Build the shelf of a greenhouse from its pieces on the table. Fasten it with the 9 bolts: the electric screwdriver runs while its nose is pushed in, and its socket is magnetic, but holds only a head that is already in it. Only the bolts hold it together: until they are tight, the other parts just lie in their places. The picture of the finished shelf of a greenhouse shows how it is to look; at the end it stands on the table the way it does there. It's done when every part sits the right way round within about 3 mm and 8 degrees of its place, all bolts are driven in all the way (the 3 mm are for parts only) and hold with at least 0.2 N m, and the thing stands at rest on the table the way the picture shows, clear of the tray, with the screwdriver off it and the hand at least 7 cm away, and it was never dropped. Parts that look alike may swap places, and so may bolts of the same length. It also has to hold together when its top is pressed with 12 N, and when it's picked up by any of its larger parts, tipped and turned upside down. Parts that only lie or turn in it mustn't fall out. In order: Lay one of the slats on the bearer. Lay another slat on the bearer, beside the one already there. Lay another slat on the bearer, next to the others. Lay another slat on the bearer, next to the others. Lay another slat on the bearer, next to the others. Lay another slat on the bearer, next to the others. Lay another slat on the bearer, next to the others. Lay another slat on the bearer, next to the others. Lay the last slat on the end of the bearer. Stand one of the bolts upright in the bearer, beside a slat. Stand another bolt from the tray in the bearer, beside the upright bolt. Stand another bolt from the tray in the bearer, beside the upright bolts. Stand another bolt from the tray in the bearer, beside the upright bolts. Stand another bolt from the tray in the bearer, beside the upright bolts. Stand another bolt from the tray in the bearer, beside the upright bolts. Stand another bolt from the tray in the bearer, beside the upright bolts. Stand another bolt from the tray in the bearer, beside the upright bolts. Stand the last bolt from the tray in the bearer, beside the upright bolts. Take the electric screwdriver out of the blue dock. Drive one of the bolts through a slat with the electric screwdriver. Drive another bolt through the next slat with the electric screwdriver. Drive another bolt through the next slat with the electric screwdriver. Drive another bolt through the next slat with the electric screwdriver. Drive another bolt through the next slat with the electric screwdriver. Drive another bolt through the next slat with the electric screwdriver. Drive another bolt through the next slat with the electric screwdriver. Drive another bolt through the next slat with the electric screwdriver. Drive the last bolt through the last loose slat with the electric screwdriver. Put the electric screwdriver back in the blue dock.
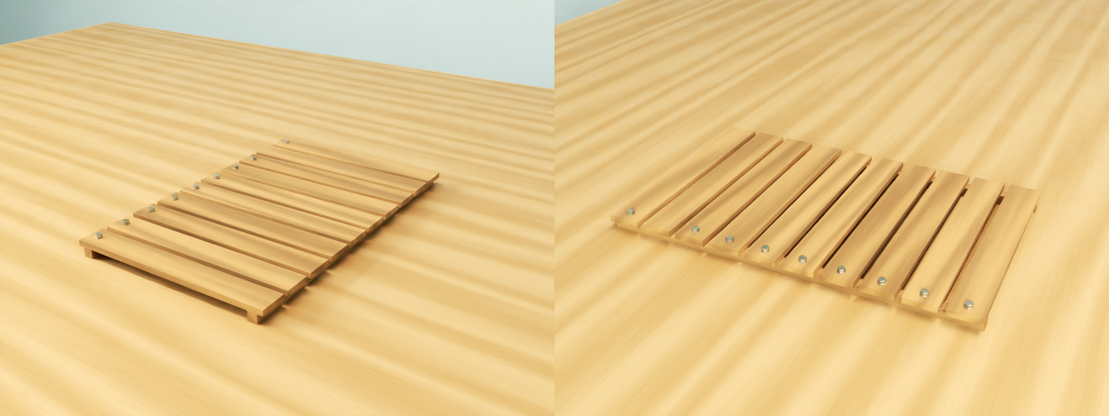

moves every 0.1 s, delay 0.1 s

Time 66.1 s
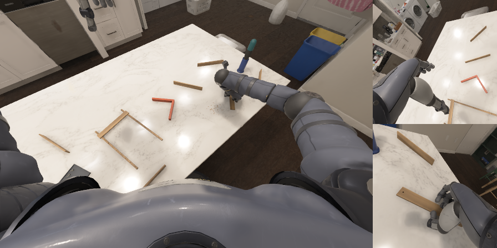C562 R568649374502597522600500491014t517527607i517568608m506544574r490540566l479539560e592582308 L451535339500600500504500400096t515512623i521394624m504394625r487393622l472396602e391536298

R501505498511500499500t500495500i500504500
R501505499509500499500
R500505500506500500500i500502500
hold
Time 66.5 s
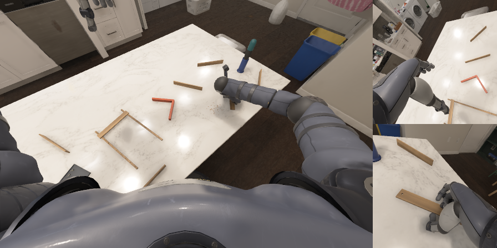C562 R569651374503593536600500491021t517522606i517572608m506544574r490540566l479539560e595584305 L451535339500600500504500400096t515512623i521394624m504394625r487393622l472396602e391536298

hold
Rt499499500
hold
Ri499500501
Rt499500501i499499501
Rt500504501i500496501
Rt501506500i501494500
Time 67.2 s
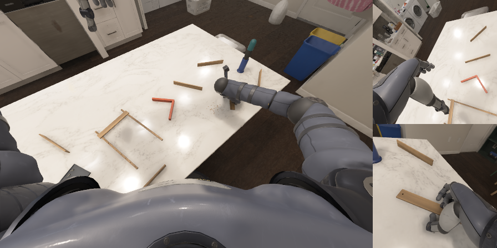C562 R569651374503593537600501491021t517522606i517572607m506544574r490540566l479539560e596585305 L451535339500600500504500400096t515512623i521394624m504394625r487393622l472396602e391536298

Rt500507500i500497500
Rt500502499i500498499m500500499r500500499l500500499
Rt500503499i501496499m500500497r500500497l501500497
Rt500503499
Rt500504499i501496499m500500497r500500497l501501497
